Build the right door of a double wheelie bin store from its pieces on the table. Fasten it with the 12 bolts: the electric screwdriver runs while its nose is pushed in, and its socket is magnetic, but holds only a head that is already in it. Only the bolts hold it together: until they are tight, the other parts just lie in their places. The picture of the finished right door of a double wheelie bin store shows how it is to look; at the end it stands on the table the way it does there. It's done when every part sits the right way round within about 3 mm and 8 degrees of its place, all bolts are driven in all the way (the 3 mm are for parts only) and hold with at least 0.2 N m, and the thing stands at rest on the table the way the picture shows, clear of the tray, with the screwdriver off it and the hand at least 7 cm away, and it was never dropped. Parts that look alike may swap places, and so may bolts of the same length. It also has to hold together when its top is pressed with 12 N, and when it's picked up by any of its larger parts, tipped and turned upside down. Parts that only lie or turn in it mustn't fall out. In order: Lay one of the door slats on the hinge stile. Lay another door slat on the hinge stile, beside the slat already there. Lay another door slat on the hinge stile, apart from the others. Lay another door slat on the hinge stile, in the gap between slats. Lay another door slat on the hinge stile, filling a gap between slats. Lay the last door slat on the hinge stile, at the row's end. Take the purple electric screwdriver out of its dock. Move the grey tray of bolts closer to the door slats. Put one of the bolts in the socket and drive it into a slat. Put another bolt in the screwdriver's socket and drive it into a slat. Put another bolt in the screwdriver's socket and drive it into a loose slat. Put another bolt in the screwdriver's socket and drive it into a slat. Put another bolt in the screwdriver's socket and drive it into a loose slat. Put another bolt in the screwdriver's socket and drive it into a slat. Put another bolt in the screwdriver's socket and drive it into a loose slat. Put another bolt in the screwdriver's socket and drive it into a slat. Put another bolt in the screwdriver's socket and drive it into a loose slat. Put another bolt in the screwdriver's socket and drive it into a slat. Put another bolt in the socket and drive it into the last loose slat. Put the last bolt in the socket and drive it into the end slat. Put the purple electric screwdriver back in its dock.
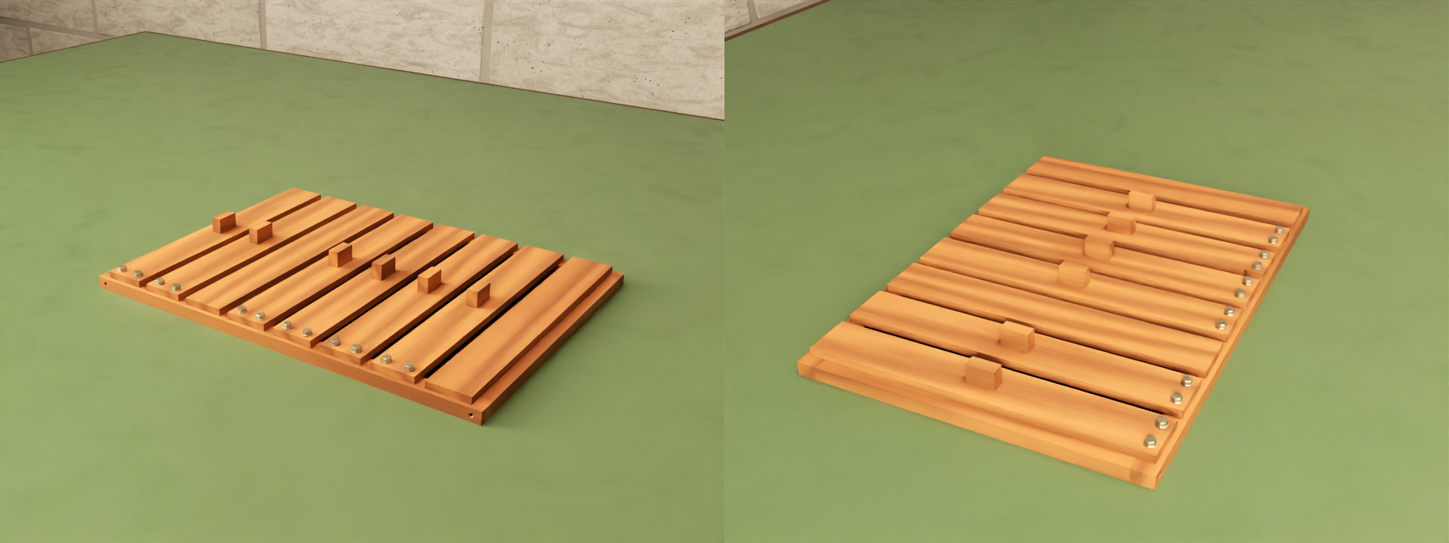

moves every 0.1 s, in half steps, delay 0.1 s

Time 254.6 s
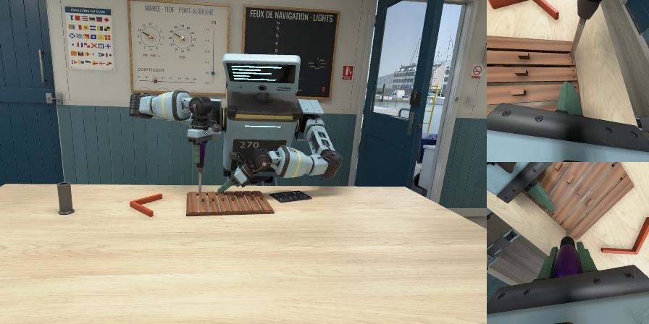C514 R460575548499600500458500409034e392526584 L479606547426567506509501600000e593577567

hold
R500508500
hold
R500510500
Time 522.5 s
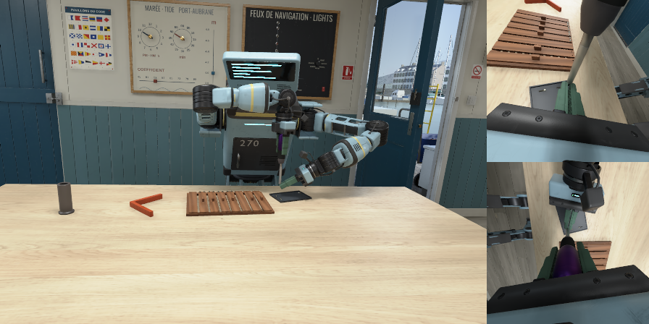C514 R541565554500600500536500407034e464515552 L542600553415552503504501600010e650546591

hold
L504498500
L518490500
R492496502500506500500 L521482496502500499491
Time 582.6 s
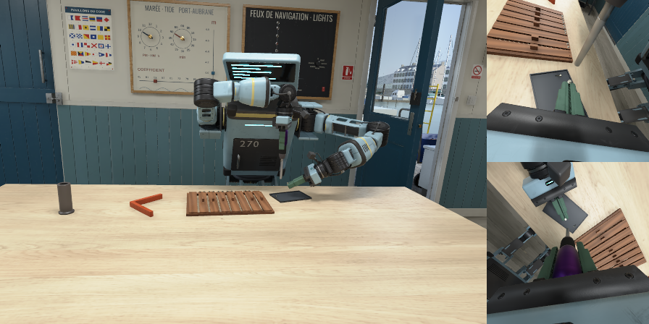C514 R542561556501600500471500404034e464509554 L549600554416552514508487599002e653547593

R499508503 L462502499
R498504501 L470500504
R500500500
L498500501500500500500
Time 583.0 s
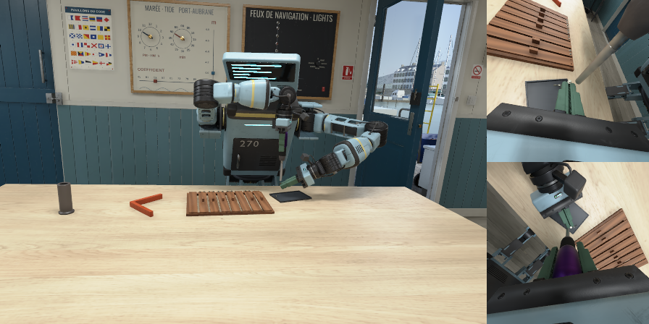C514 R542563556501600500471500404034e464510553 L542600554415552513504482598002e649546588

hold
L500500500
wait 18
R497500495
R497502490500502500500
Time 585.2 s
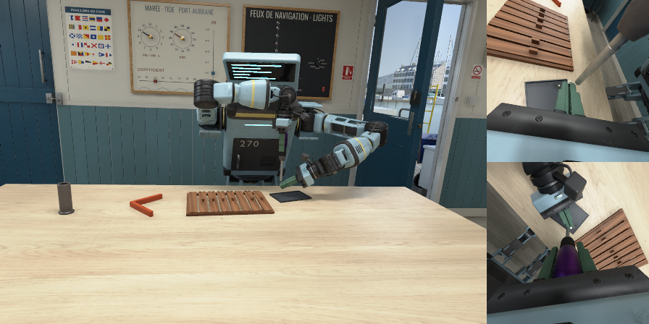C514 R542563556501600500471500404034e464510553 L542600554415552513504481598002e649546588

R496506488
R497506490500502500500
R499506494
R499504498 L500498500
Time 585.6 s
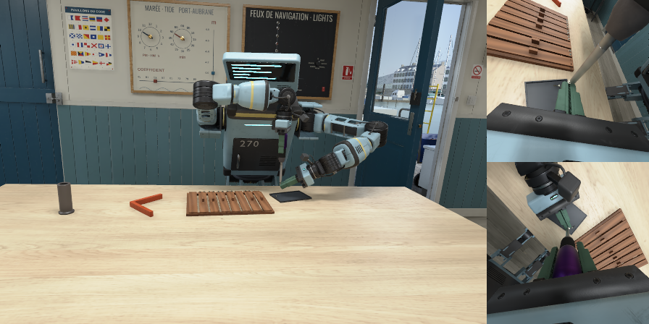C514 R541564554501600500470500405034e464511553 L542600554415552513504481598002e649546588

R499502498
hold
R503502496
L500500500498500501500
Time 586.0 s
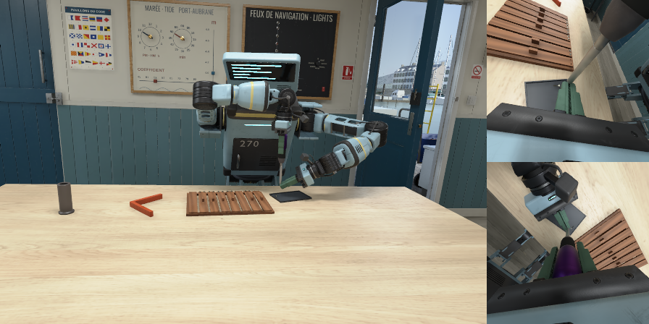C514 R541565553500600500470500405034e464511553 L542600554415552513504481598002e649546588

L499500498487500502500
R498500501 L499498498479500502500
R499498503 L500498500474500502500
L500498500479500502500
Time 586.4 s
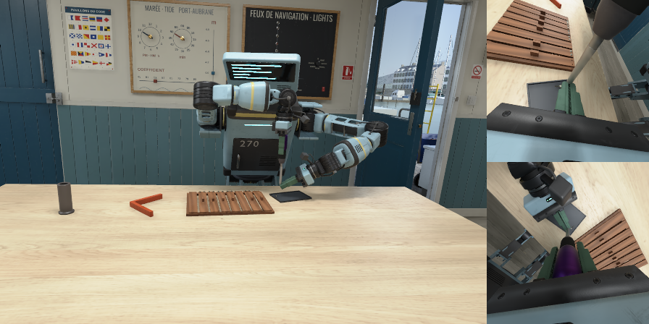C514 R541565553500600500470500405034e464511553 L542600553415552507504492600002e650546590

L500500500487500502500
R502500499
hold
hold
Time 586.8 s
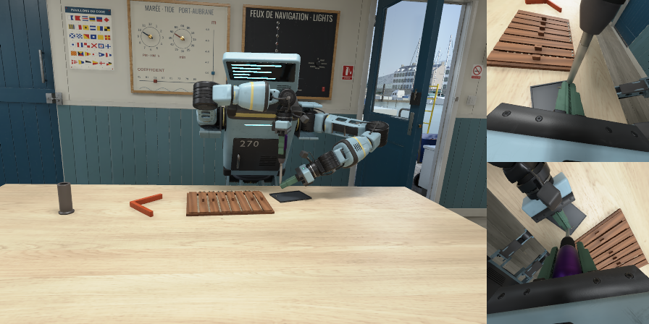C514 R541565553500600500470500405034e464511553 L542600553415552503504500600002e651547591

hold
hold
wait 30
L500500500499500498514
L500500500499500498508
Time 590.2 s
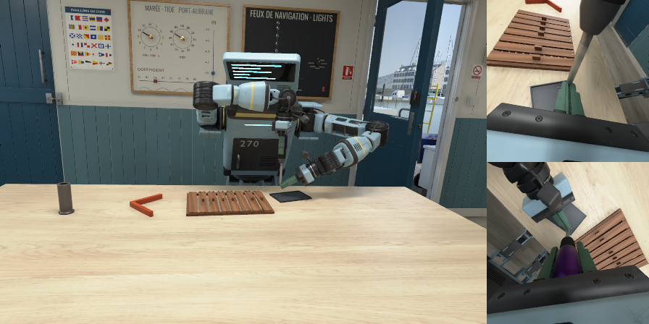C514 R542565553500600500470500405034e464511553 L542600553415553503504500600009e651546591

L498500501500500500500
hold
L500500500
L513494498
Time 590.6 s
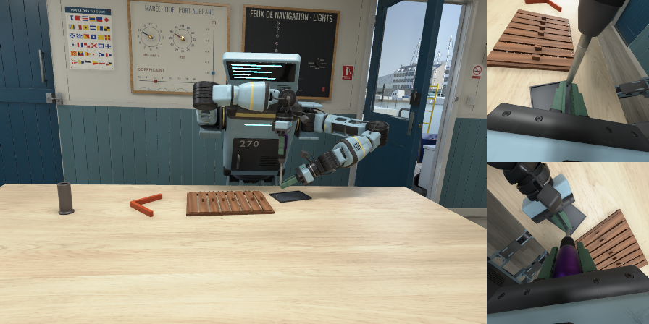C514 R542565553501600500470500405034e464511553 L542600553415553503504500600010e651546591

R498498501 L526484498500500500491
R486496503500502500500e487490502 L529474495
R470496504500504500500 L519468488501500497500
R450494507500508500500 L484480481500502491500
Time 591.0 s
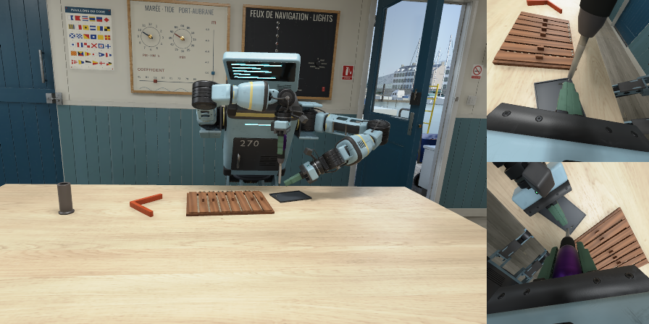C514 R540564554500600500469500405034e463511553 L547596552415553503504500600000e653545594

R436496510500510500500 L440500479498504487500
R430492508500510500500 L416508475498504487500e428468419
R430492508501510502500e432494512 L412510477500504487500
R436500510501510502500 L414510476499504485500
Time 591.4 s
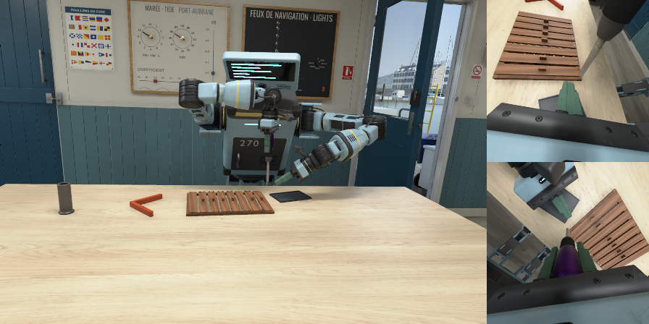C514 R524564556500600500461500408034e447510554 L532596547421561505507500600000e640537579

R442510509501508502500 L417512477499504485500
R462516505 L437522482499502489500
R484518504500502500500 L463536489
R499512503 L487540496499500498500
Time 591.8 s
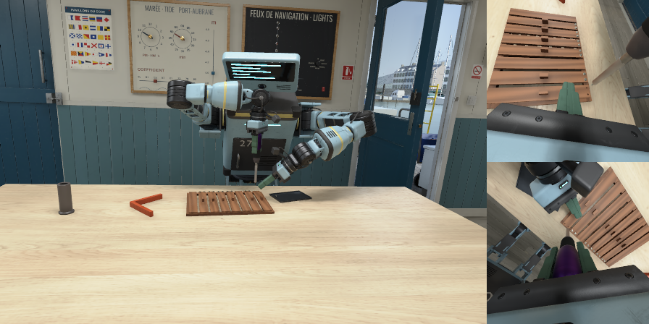C514 R516566557500600500458500409034e439511556 L519600543426567507509500600000e626534570

R503504501 L499532498
L501518502
L503512501
hold
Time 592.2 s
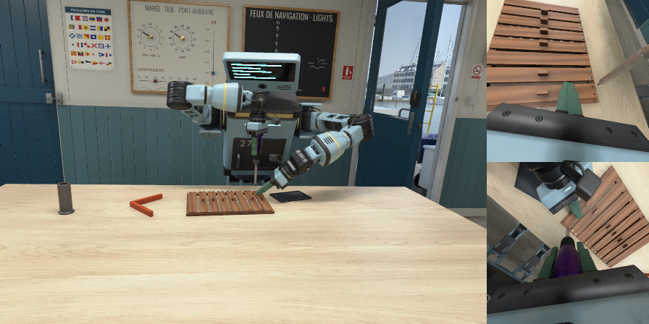C514 R516568557500600500458500409034e439512555 L518606543426567507509500600000e624538568

hold
hold
hold
hold
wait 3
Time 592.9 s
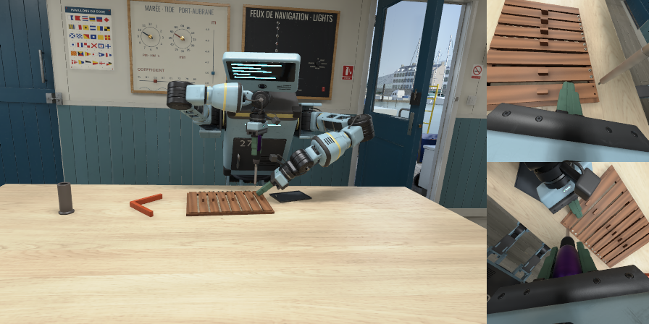C514 R516568557500600500458500409034e439512555 L518606543426567506509500600000e624538568

hold
hold
hold
hold
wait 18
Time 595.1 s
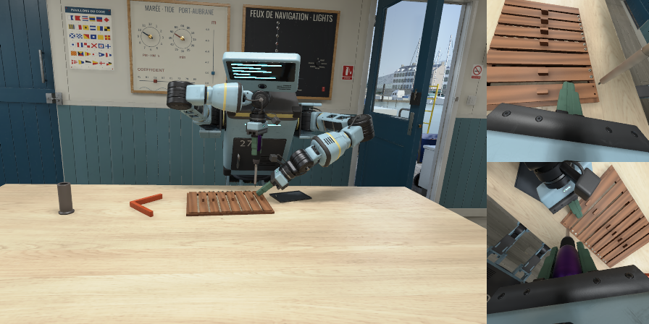C514 R516567557500600500458500409034e439512555 L518606543426567506509500600000e624538568

R500502500
R497508499
R497514499e497502499
R497518499
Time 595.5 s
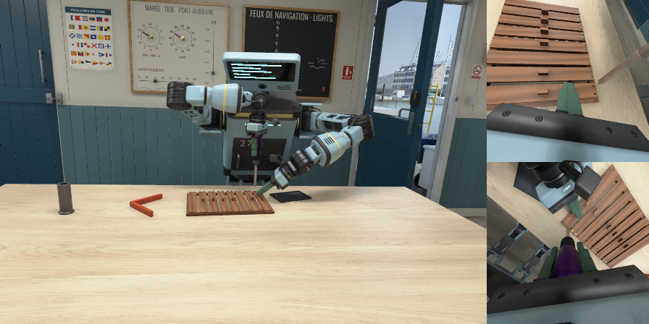C514 R516569557500600500458500409034e438513555 L518606543426567506509500600000e624538569

R497516499
R500514500
R500510500
R499506498
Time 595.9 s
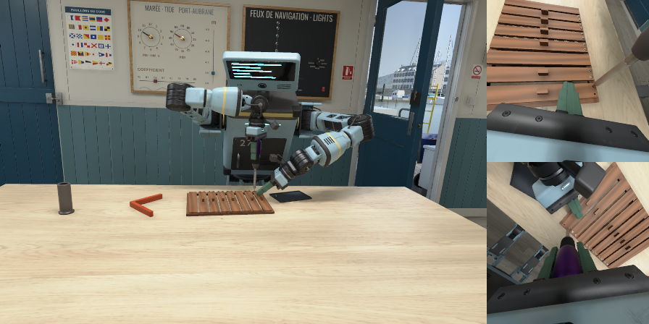C514 R515573557500600500458500409034e438514555 L518606543426567506509500600000e624538569

R499504498
hold
hold
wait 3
R500504500
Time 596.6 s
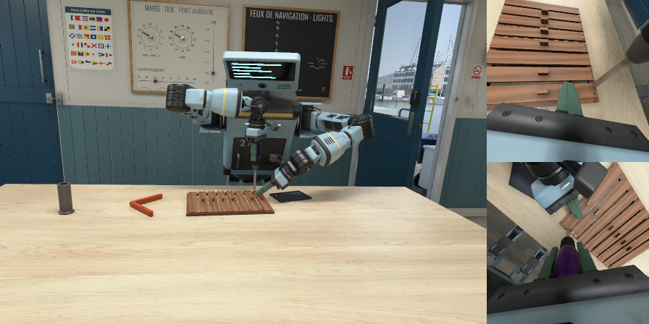C514 R515573557500600500458500409034e438515554 L518606543426567506509500600000e624538569

R500510500
R500514500
R500516500
L500504500
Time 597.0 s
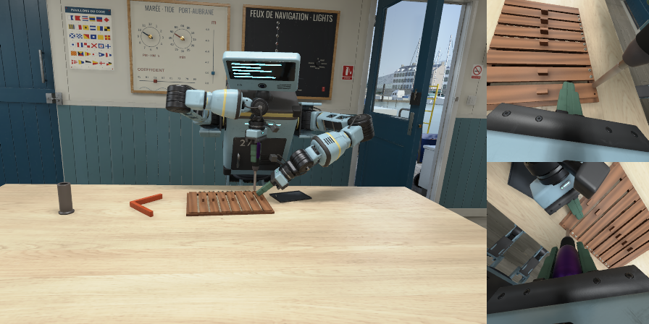C514 R515575557500600500458500409034e438516554 L518606543426567506509500600000e624538569

R499508498
hold
hold
R500510500
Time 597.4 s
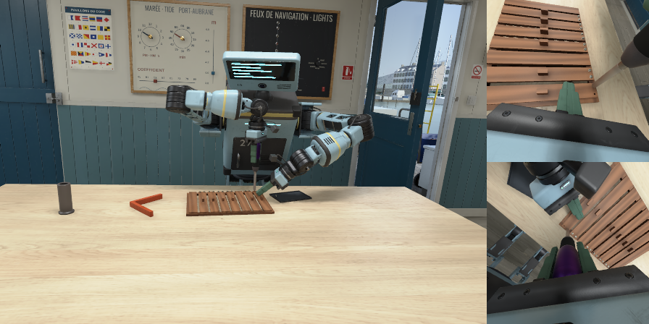C514 R515575557500600500458500409034e438516554 L518606543426567506509500600000e624538569

hold
hold
hold
hold
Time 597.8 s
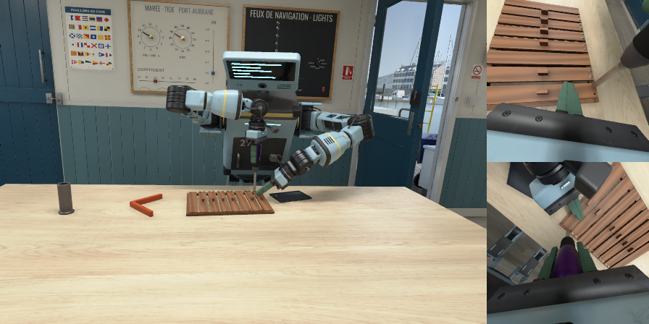C514 R516575557500600500458500409034e438516554 L518606543426567506509500600000e624538569

R499510498
hold
hold
hold
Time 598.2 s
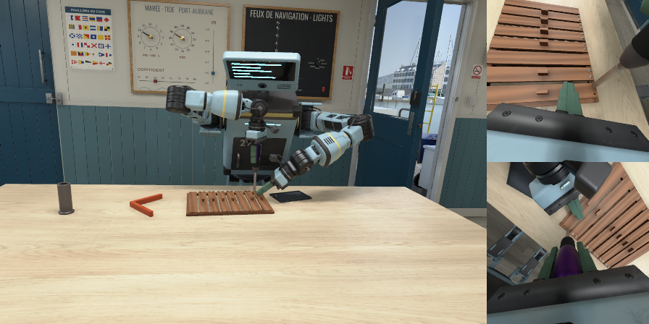C514 R515576557500600500458500409034e438516554 L518606543426567506509500600000e624538569

R500510500
hold
hold
hold
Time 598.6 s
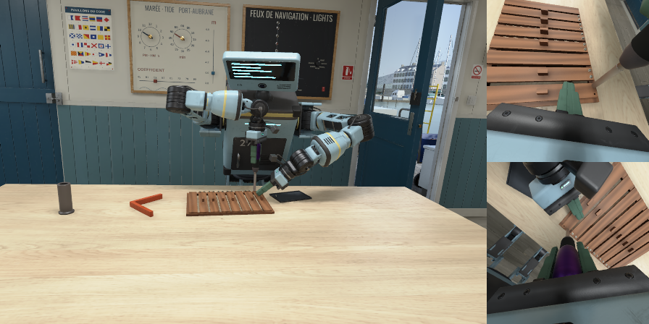C514 R516576557500600500458500409034e438516554 L518606543426567506509500600000e624538569

hold
R499510498
hold
hold
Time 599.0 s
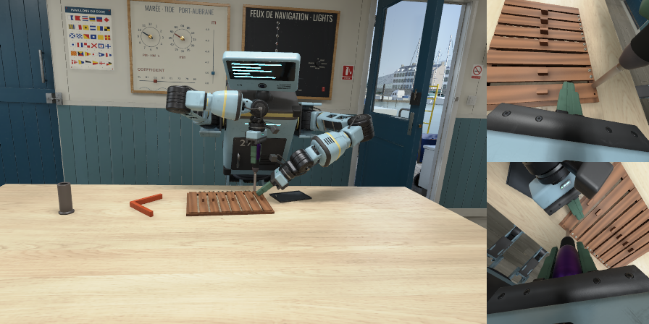C514 R515576557500600500458500409034e438516554 L518606543426567506509500600000e624538569

hold
hold
R500510500
hold
